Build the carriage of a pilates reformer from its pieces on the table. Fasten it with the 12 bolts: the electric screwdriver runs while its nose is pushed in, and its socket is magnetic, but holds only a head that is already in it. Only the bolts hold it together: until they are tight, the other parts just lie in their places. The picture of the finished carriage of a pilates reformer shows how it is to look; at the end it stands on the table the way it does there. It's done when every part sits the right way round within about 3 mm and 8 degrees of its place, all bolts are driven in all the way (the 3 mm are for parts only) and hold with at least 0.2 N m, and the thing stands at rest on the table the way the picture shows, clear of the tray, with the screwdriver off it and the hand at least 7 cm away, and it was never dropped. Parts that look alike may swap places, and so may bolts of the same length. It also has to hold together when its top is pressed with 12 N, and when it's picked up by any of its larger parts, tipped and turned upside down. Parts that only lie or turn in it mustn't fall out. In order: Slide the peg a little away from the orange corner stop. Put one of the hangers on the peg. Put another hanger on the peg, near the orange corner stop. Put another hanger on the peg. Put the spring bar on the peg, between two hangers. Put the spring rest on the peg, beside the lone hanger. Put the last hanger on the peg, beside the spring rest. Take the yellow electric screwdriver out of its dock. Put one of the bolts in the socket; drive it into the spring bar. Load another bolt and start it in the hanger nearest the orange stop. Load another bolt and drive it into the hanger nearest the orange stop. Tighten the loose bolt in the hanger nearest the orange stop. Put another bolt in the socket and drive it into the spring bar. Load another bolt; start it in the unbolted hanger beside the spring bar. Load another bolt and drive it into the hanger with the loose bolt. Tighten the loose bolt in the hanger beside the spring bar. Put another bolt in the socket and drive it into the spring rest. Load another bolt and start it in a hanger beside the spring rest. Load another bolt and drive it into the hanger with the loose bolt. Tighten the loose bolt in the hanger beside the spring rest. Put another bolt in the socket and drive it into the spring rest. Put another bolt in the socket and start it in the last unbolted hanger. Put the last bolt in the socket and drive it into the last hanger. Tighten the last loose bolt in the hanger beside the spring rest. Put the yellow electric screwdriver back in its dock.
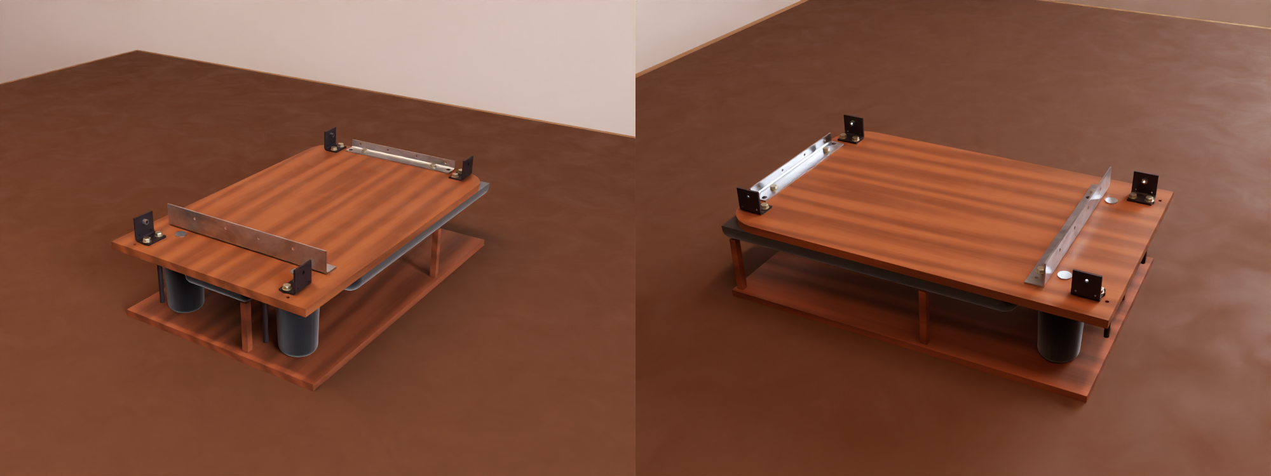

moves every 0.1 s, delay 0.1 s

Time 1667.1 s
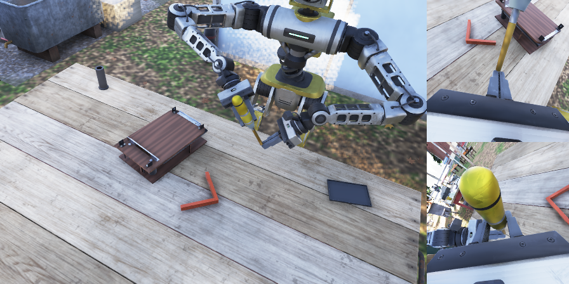C544 R536667445541549423414549485033e471625544 L552697449426567495493500600001e664651453

hold
hold
hold
hold
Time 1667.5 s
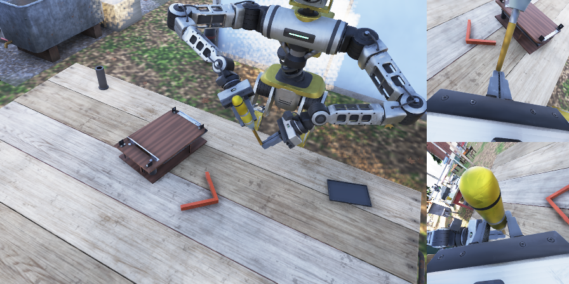C544 R536667445541549423414549485033e471625544 L552697449426567495493500600001e664651453

hold
hold
hold
hold
hold
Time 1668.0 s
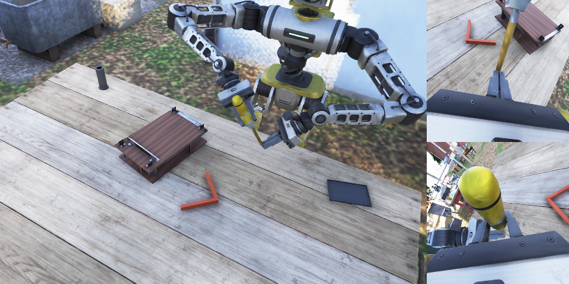C544 R536667445541549423414549485033e471625544 L552697449426567495493500600001e664651453

hold
hold
hold
hold
hold
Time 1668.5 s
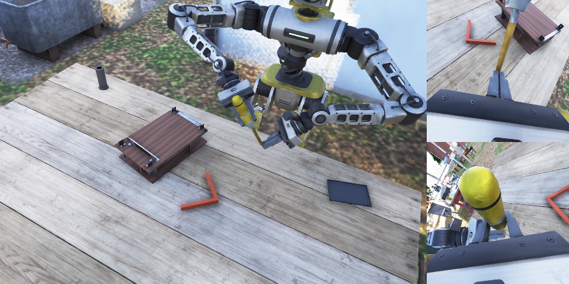C544 R536667445541549423414549485033e471625544 L552697449426567495493500600001e664651453

hold
hold
hold
hold
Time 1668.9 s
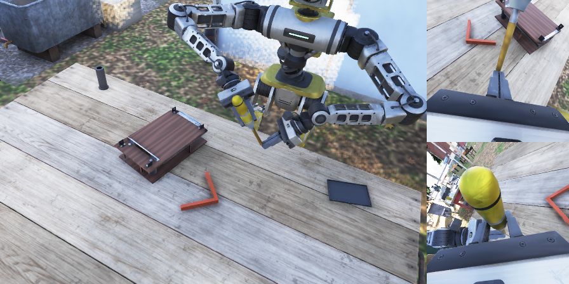C544 R536667445541549423414549485033e471625544 L552697449426567495493500600001e664651453

hold
hold
hold
hold
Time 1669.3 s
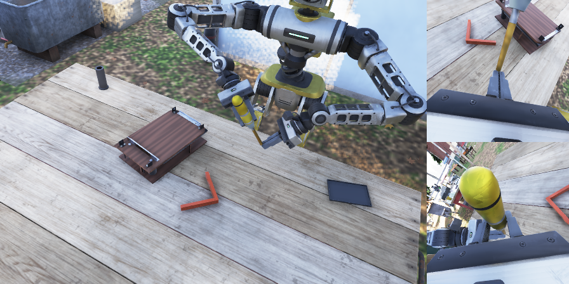C544 R536667445541549423414549485033e471625544 L552697449426567495493500600001e664651453

hold
hold
hold
hold
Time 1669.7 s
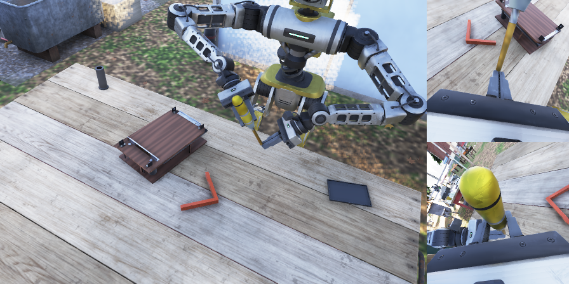C544 R536667445541549423414549485033e471625544 L552697449426567495493500600001e664651453

hold
hold
hold
hold
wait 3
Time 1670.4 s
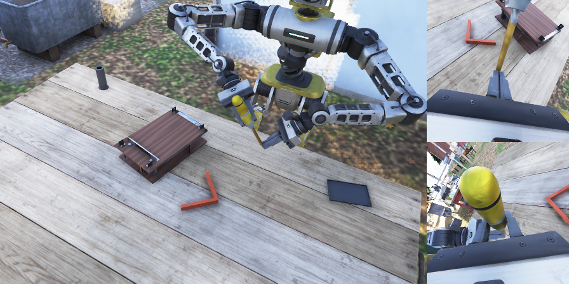C544 R536667445541549423414549485033e471625544 L552697449426567495493500600001e664651453

hold
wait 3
L499498500
L500500500
L501502500
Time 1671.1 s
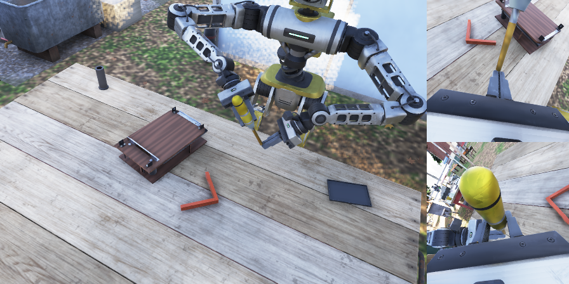C544 R536667445541549423414549485033e471625544 L552697449426567495493500600001e665651453

L502503500
L502504500
L502503500500500501500
R500498500500500500500 L502502500500500503500
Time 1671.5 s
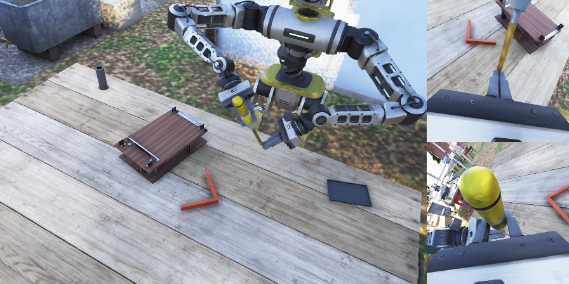C544 R536668445541549423414549485033e471626544 L552698449425566495493500600002e665652454

L501501500500500505500
L501501500500500506500
L500501500500500507500
L500501499499500507500
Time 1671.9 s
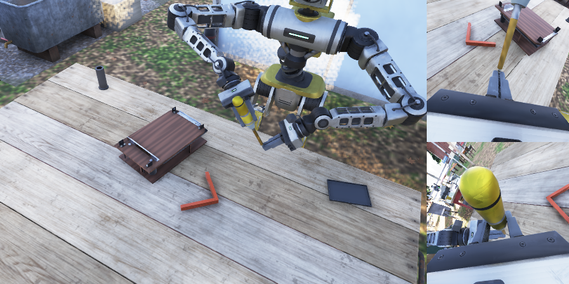C544 R536667445541549423414549485033e471625544 L553699449421560495493500600002e668654455

L501501499499500505500
L501500499500500504500
L500500500
hold
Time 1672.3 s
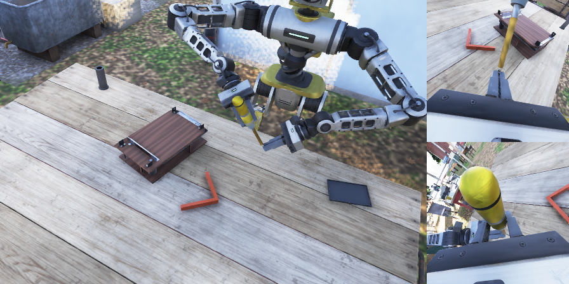C544 R536667445541549423414549485033e471625544 L553699449416555494493500600002e670655457

hold
hold
hold
hold
hold
L500500500
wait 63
L499499501
hold
L499499501
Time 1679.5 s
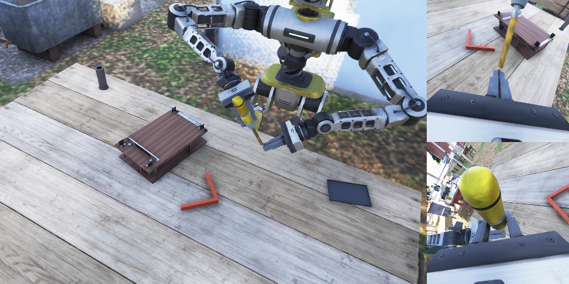C544 R536667445541549423414549485033e471625544 L553699449416554494493500600002e670655457

L499498500
hold
L499498500
hold
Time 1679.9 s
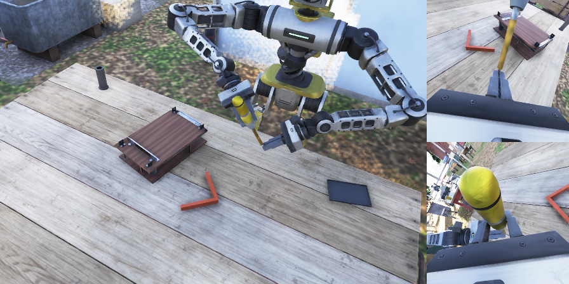C544 R536667445541549423414549485033e471625544 L552698449416554494493500600002e669655456

L499499500
hold
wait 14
L500499500
hold
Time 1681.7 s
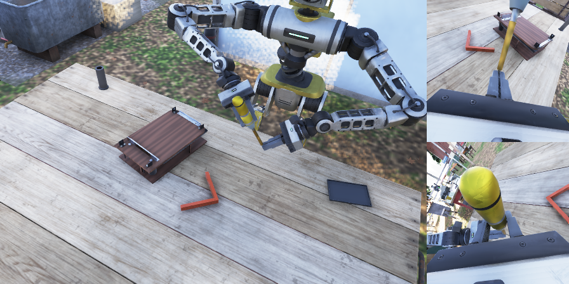C544 R536667445541549423414549485033e471625544 L552698449416554494493500600002e669655456

L500498501
hold
L499499500
L499498500
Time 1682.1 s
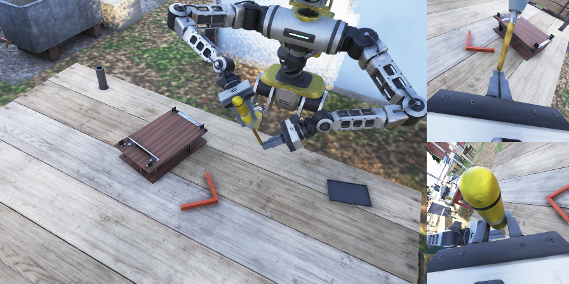C544 R536667445541549423414549485033e471625544 L552697449416554494493500600002e669655456

L499497500
L499496500
L498496500
L497495500
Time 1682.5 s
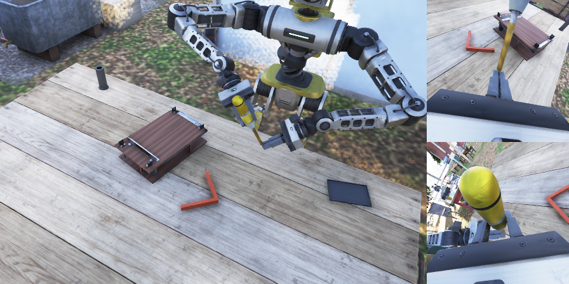C544 R536667445541549423414550485033e471625544 L552697449417555494493500600002e669655456

L496493500
L496493500
L496494500
L496494500
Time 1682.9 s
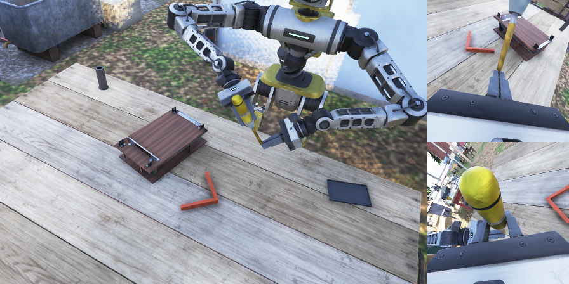C544 R536666445541549423414549485033e471625544 L551696449417555495493499600001e668654456

hold
L498497500
L499499501
L500500501
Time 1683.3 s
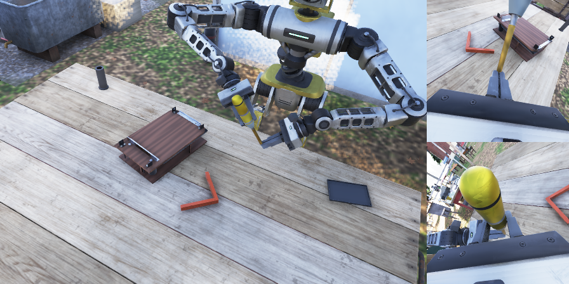C544 R536667445541549423414549485033e471625544 L551696449417555495493499600001e668654456

L502501500
L502501500
hold
hold
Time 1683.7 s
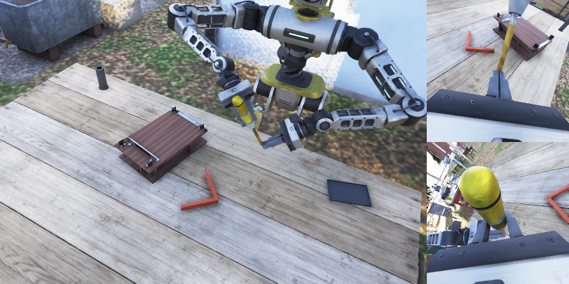C544 R536667445541549423414550485033e471625544 L552697449416555495493499600001e669655456

hold
hold
hold
hold
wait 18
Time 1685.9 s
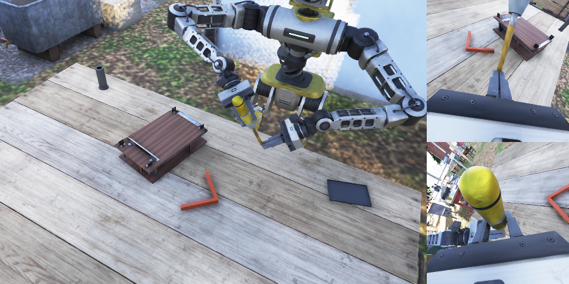C544 R536667445541549423414550485033e471625544 L552697449416554494493500600001e669655456

hold
hold
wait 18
L500500500500500500514
L500500500500500500508
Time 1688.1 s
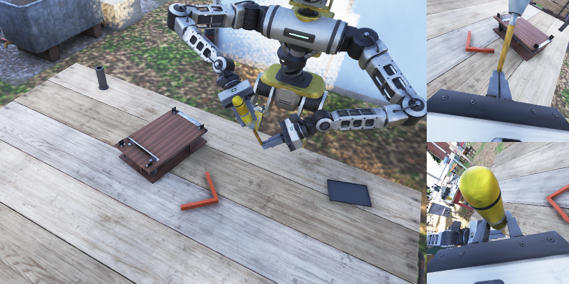C544 R536667445541549423414550486033e471625544 L552697449416554494493500600013e669655456

hold
R500499500
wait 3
L503499501
L506497501
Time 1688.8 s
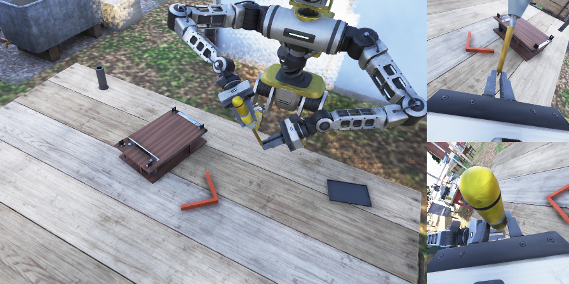C544 R536668445541549423414549486033e471625544 L551697449416554494493500600010e669655456

L507496501
R498499501 L507495502
R494498506500500502500 L512492501
R487498514500501503500 L518489502
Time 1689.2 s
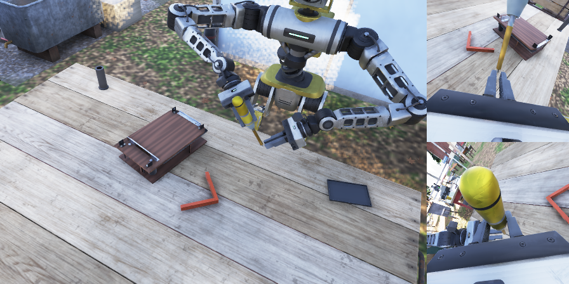C544 R536667445541549423414549485033e471625545 L555695449416555494493499600008e673652457

R477498523499502505500 L526486501502498498500e523481507
R468498530499503507500 L533485500506496495500
R464499534499503508500 L533489497511492490505
R463501535500503508500 L531496494516488485504
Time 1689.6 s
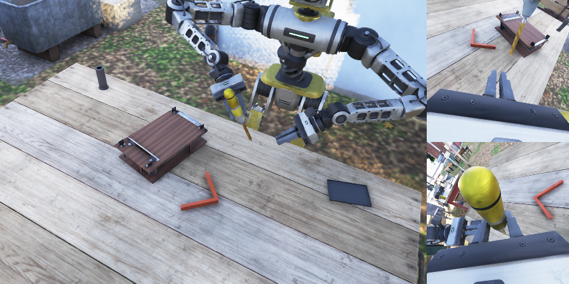C544 R524667456534552422410541488033e467624561 L567689449420559494488494599008e683644461

R463502535500503508500 L528499491518485483500
R464501534500502509500 L528501490517483482500
R465500535500502509500 L529501491516481481500
R466499535500503508500 L531500491515480481504
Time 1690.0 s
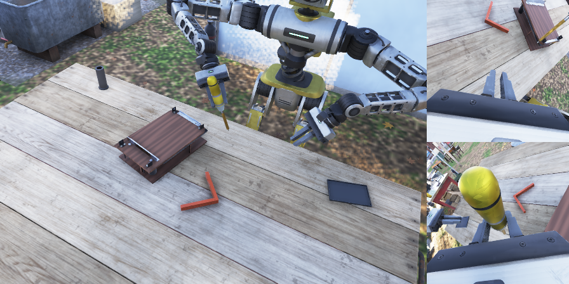C544 R508667471524555420405529492033e468626584 L580689446439579495461475589012e685639461

R465499535501503508500 L532500492513480482500
R464500534501503508500 L532500492511480482505
R464501535501502509500e520520542 L532500490510478481500
R463502536501502509500 L531500489509478481500e493490494
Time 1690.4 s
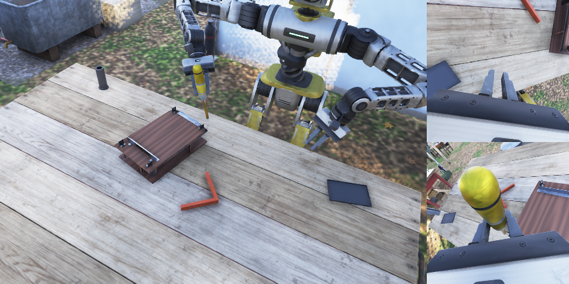C544 R492668486513558420402517496033e475633604 L594689442463593497430475567017e685636460

R462501535501503508500e524521535 L531500491507478481500
R461499534501503508500 L530500493505477481503
R465501532501502508500 L525501495503481484500
R470504528501502507500 L518500496501486488500
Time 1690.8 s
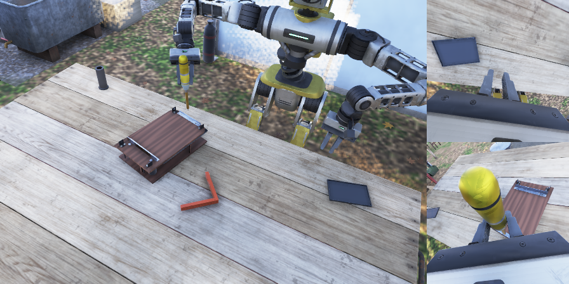C544 R476668501503560420400505500033e485641617 L608689439491600499407492537020e682633458

R481509518e513508511 L510499497500492493500
R492514507500501502500 L503500499500497497500
R499514501
R501511501
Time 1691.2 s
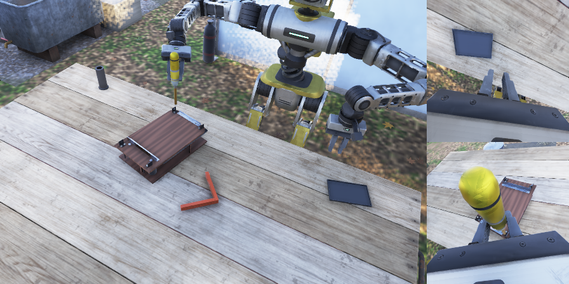C544 R469673508498561421400499502033e488643621 L611689438500600499404500527020e681632458

R501506501
R501503500
R501501499
hold
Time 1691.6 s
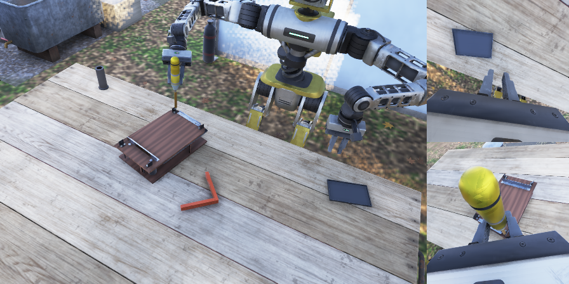C544 R469676507498561421400499502033e488642621 L611689438500600499404500527020e681632458

hold
hold
hold
hold
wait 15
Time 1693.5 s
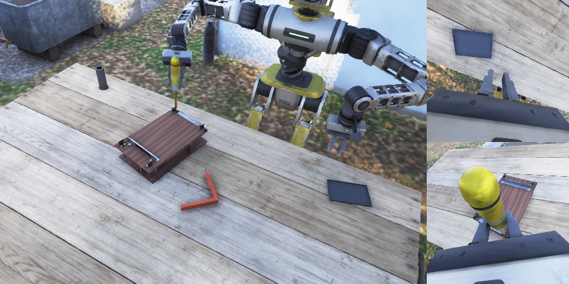C544 R470676507498561421400499502033e488642621 L611689438500600499404500527020e681632458

hold
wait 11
R501500500
R501502500
R501503500
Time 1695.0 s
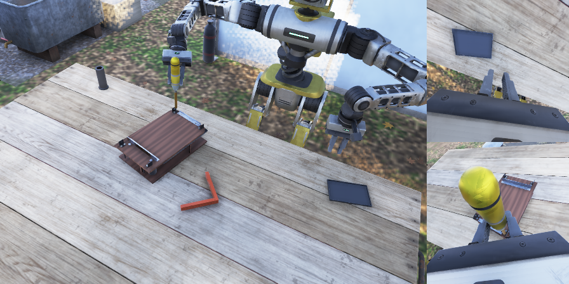C544 R470676507498561421400499502033e488642621 L611689438500600499404500527020e681632458

R501503500
R500503500
hold
R500500500
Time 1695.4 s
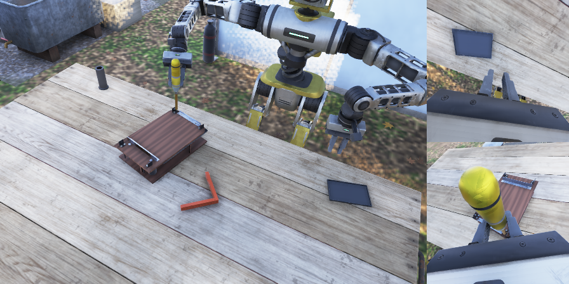C544 R470678507498561421400499502033e488642621 L611689438500600499404500527020e681632458

R501500500
R501501500
hold
R500501500
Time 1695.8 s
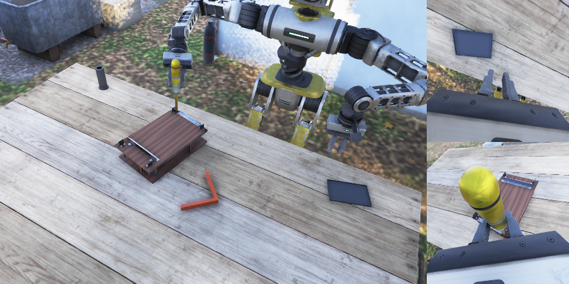C544 R470678507498561421400499502033e488642621 L611689438500600499404500527020e681632458

hold
hold
hold
hold
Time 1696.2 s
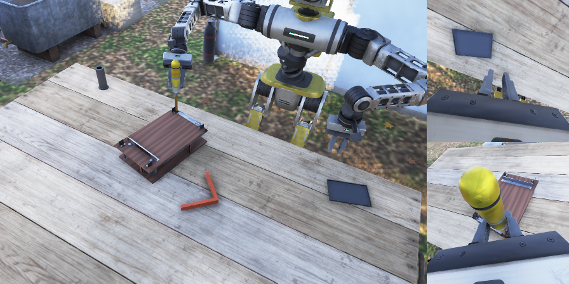C544 R470679507498561421400499502033e488642621 L611689438500600499404500527020e681632458

hold
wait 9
R500500501
R500502501
hold
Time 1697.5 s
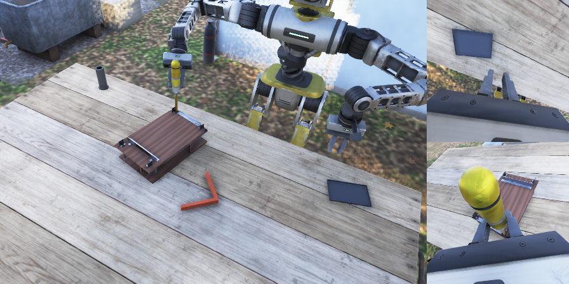C544 R470679507498561421400499502033e488642621 L611689438500600499404500527020e681632458

hold
R500500500
hold
R500501500
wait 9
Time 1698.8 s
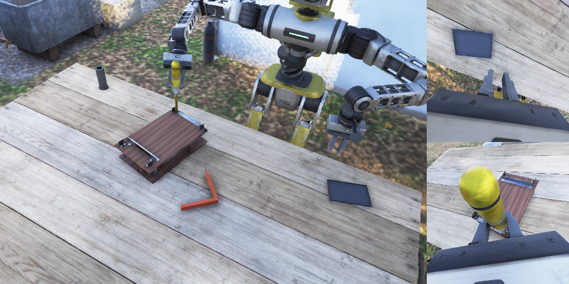C544 R470679507498561421400499502033e488642621 L611689438500600499404500527020e681632458

hold
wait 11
R500502500
R500503500
R500505500
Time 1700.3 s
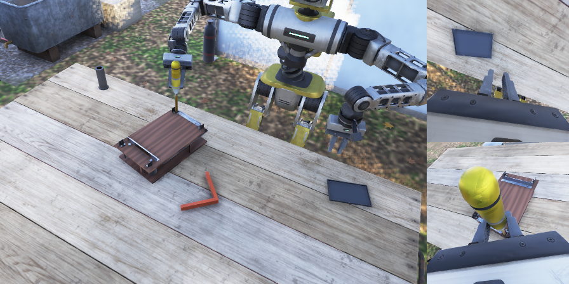C544 R470680507498561421400499502033e488642621 L611689438500600499404500527020e681632458

R500506500
hold
hold
R500504500
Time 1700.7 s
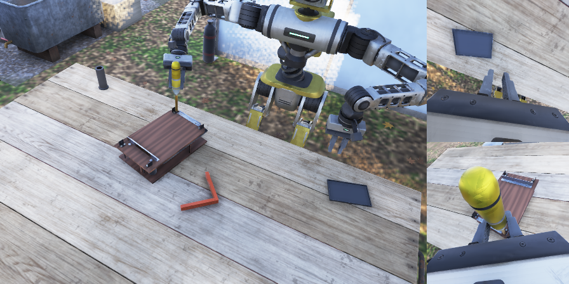C544 R470680507498561421400499502033e488642621 L612689438500600499404500527020e681632458

hold
R500505500
hold
hold
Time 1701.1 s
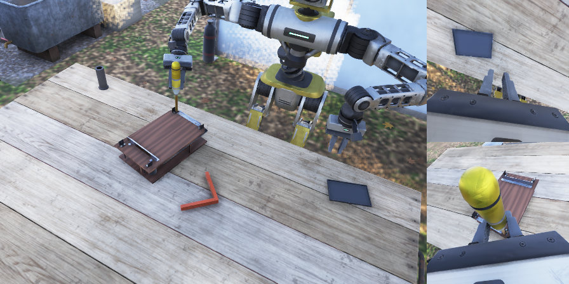C544 R470681507497561421400499502033e488642621 L612689438500600499404500527020e681632458

hold
hold
R500504499
hold
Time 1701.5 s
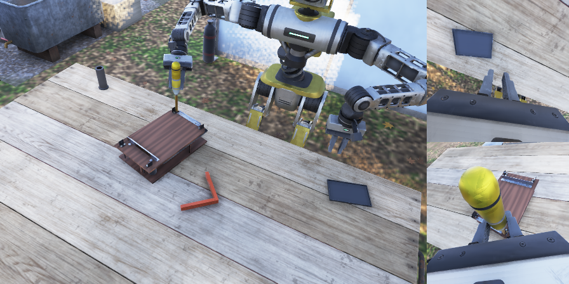C544 R470681507498561421400499502033e488642621 L612689438500600499404500527020e681632458

hold
R500505500
Re500503499
hold
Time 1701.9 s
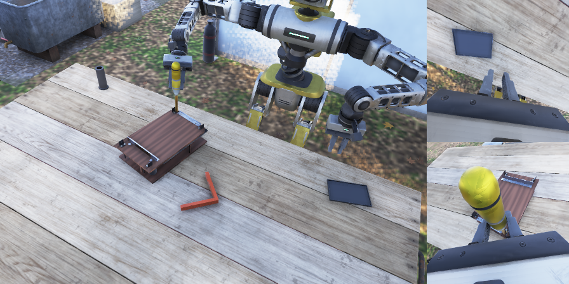C544 R470681507497561421400499502033e488642621 L612689438500600499404500527020e681632458

R500505500
hold
hold
hold
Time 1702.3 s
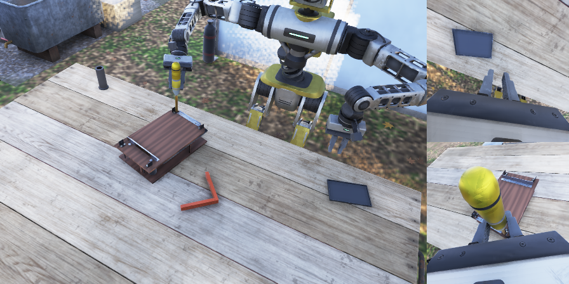C544 R470681507497561421400499502033e488642621 L612689438500600499404500527020e681632458

hold
hold
hold
R501504500
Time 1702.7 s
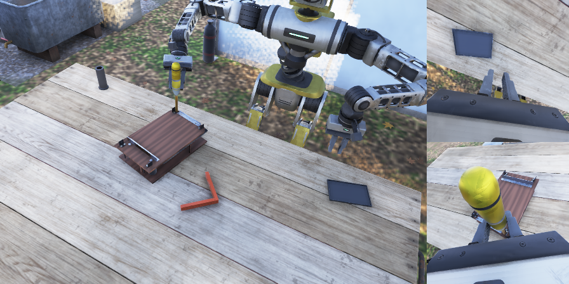C544 R470681507497561421400499502033e488642621 L612689438500600499404500527020e681632458

hold
hold
hold
hold
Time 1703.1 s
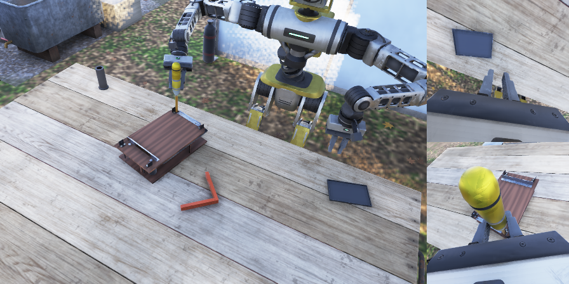C544 R470681507498561420400498502033e488642621 L612689438500600499404500527020e681632458

hold
R500502500501500499500
R500500500
R500500500
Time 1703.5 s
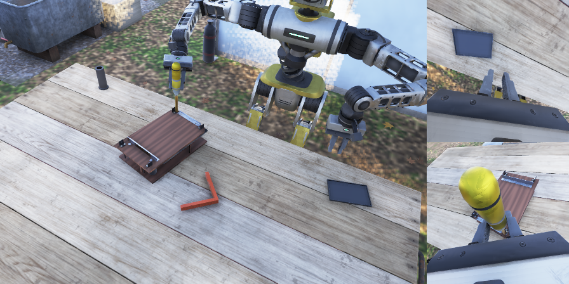C544 R470681507498561421400498502033e488642621 L612689438500600499404500527020e681632458

R500499500
hold
R500500500
hold
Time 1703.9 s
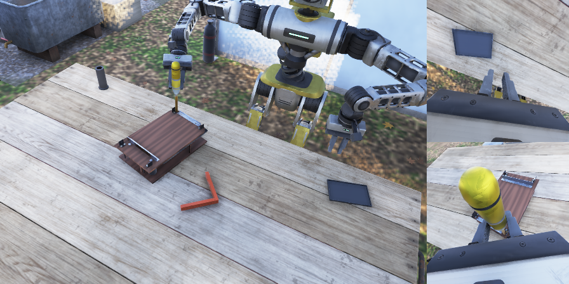C544 R470680507498561421400499502033e488642621 L611689438500600499404500527020e681632458

hold
hold
hold
hold
